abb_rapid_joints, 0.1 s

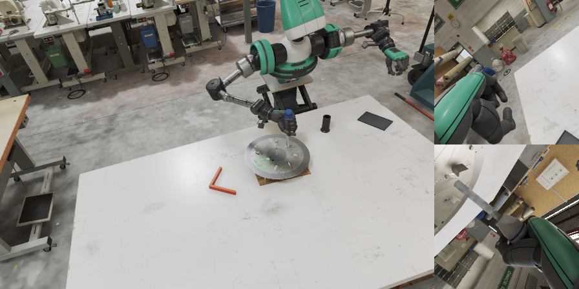R joints 28 71 -15 115 85 -15 -105, 634 -279 192, 99 -9 -7, 8 99 -13, 0, tips 35 64 103, 20 38 69, 5 36 68, -9 32 64, -22 30 62. L joints 134 90 -98 133 60 -61 50, 530 297 270, 42 0 -91, -91 1 -42, 2, tips 17 -34 106, 18 -60 108, 7 -43 74, -10 -40 66, -21 -39 59. Torso joints 151. Base. Camera 1562 -770 1064, -75 12 -66, 26 96 -13
T_ROB_R: MoveAbsJ [28.1,71.1,-15.2,115.0,84.7,-15.1,-105.4], vmax, fine, tool0;
T_ROB_R: g_MoveTo 0.0;
T_ROB_R: Set_thumb [35.0,64.0,102.5];
T_ROB_R: Set_index [19.9,37.5,68.6];
T_ROB_R: Set_middle [5.3,36.1,68.4];
T_ROB_R: Set_ring [-9.0,31.7,64.0];
T_ROB_R: Set_little [-21.6,30.3,61.8];
T_ROB_L: MoveAbsJ [134.1,90.2,-98.3,132.7,59.9,-61.1,50.2], vmax, fine, tool0;
T_ROB_L: g_MoveTo 2.4;
T_ROB_L: Set_thumb [17.4,-34.2,106.2];
T_ROB_L: Set_index [18.1,-60.0,107.5];
T_ROB_L: Set_middle [6.6,-43.3,74.4];
T_ROB_L: Set_ring [-10.0,-40.1,66.0];
T_ROB_L: Set_little [-21.1,-38.8,59.4];
Set_torso [150.8];
Set_base [0.0,0.0,0.0];

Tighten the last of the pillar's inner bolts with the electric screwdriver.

T_ROB_R: MoveAbsJ [27.9,70.7,-15.6,114.5,85.6,-15.0,-106.7], vmax, fine, tool0;
T_ROB_R: Set_thumb [34.2,65.9,101.7];
T_ROB_R: Set_index [20.9,43.5,55.6];
T_ROB_R: Set_middle [5.1,43.1,57.4];
T_ROB_R: Set_ring [-11.0,41.6,55.8];
T_ROB_R: Set_little [-21.4,39.2,48.7];
T_ROB_L: MoveAbsJ [134.1,90.2,-98.3,132.7,59.9,-61.0,50.2], vmax, fine, tool0;
T_ROB_L: g_MoveTo 2.5;
T_ROB_L: Set_thumb [17.3,-34.2,106.2];
T_ROB_L: Set_index [18.0,-59.9,107.4];
T_ROB_L: Set_middle [6.6,-43.4,74.5];
T_ROB_L: Set_ring [-9.7,-40.7,65.8];
T_ROB_L: Set_little [-20.9,-38.8,59.5];
Set_base [-0.1,0.0,0.0];
